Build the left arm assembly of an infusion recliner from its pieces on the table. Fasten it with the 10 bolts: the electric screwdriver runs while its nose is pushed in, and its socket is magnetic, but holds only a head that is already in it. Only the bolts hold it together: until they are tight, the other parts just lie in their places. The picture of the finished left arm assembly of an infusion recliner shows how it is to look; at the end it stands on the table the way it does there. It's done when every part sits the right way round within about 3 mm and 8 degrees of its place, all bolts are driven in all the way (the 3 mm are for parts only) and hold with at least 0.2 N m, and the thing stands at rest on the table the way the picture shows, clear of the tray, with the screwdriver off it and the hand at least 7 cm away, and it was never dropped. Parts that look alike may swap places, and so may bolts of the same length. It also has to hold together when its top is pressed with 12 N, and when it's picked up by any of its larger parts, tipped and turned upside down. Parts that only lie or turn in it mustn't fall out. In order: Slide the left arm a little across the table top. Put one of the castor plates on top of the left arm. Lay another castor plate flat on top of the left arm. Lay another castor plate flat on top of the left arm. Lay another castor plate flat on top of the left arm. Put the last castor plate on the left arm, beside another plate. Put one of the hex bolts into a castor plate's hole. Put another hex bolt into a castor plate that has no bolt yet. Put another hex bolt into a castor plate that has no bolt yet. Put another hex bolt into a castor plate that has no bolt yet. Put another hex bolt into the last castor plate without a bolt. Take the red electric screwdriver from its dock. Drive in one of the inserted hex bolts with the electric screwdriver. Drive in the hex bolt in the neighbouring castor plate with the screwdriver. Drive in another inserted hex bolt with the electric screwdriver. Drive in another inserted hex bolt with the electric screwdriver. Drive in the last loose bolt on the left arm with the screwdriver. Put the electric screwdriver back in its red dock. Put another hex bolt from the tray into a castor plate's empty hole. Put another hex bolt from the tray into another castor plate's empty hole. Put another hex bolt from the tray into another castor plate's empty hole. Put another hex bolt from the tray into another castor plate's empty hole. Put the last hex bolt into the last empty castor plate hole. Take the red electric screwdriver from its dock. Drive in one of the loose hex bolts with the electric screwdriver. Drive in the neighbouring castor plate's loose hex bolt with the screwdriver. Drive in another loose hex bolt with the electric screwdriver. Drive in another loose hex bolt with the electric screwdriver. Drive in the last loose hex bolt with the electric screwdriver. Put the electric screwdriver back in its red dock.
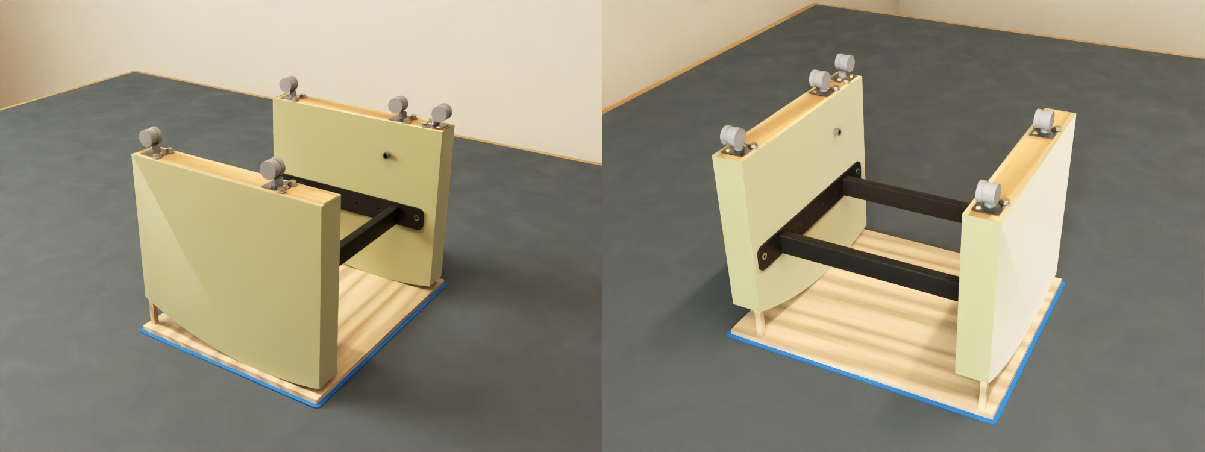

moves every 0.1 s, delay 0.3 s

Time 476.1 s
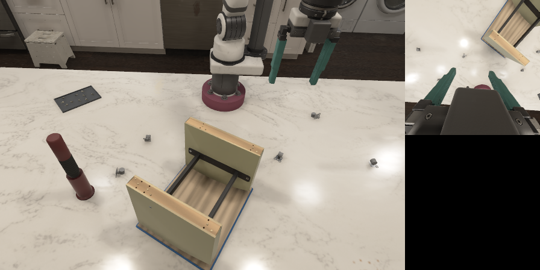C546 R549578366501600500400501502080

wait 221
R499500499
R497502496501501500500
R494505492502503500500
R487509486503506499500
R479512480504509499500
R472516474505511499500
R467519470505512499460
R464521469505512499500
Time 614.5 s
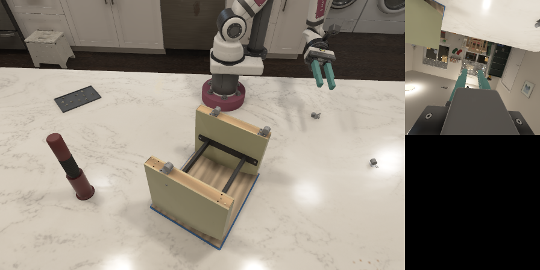C546 R591603398491519402599512493025

R509537539515492493500
R510538536515492494500
R511540533516493495500
R511540526514495496500
R510538518511496497500
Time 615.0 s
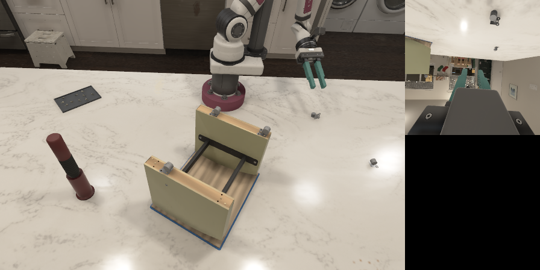C546 R598620421511540409599497510025

R507529508507497498500
R503518498
R501509495502499500500
hold
hold
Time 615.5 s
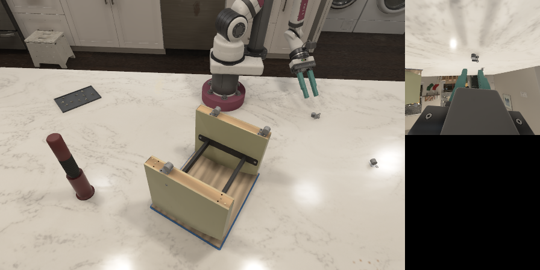C546 R603639432522556420597487518025

R500500500
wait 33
R500501499
R501503497
R502506495500499500500
R503510492500497500500
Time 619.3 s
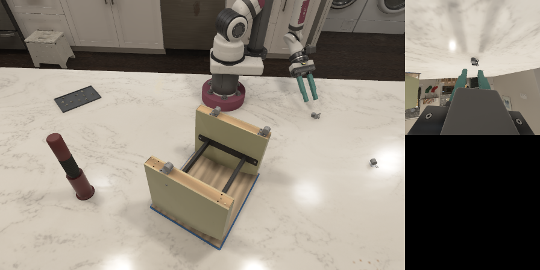C546 R604642431523557421597486519025

R504513489500496500500
R504516487500497500500
R504515487501497500500
R504510489
R502505492
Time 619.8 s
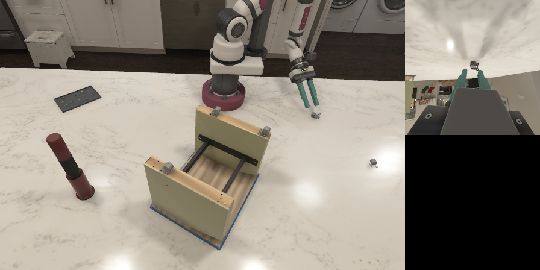C546 R605647427526557422597487522025

R502503495
hold
R501500499
R501500500499500500475
hold
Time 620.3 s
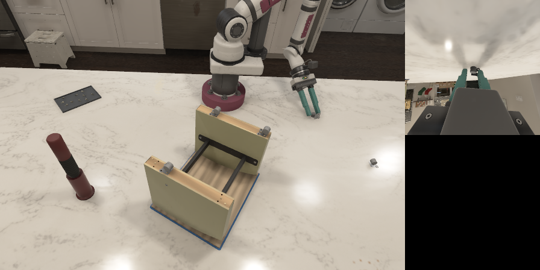C546 R607651422528558423596486524025

R500500500500500500500
hold
hold
hold
hold
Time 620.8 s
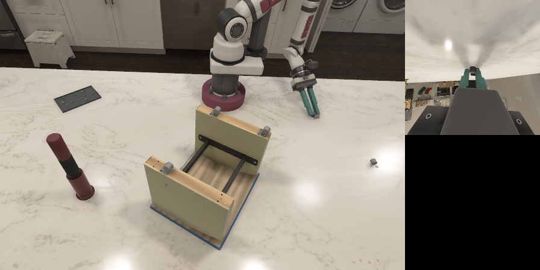C546 R607651422528557423596486524014

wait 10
R500499500
R500493500
R499487498501502499500
R499481491502508496500
R498478484504514492500
R495479474506521487500
R491482467507525484500
R488485463507527483500
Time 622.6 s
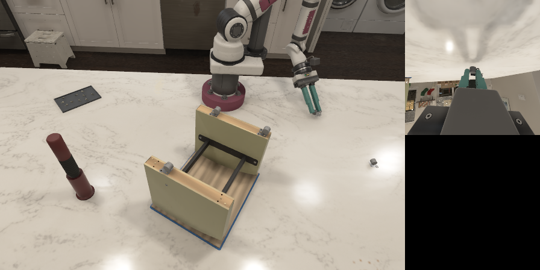C546 R607646421525558423597484519014

R486487462506528482500
R485488461505528482500
R484489461504527483500
R481489461503526483500
R479489461503526483500
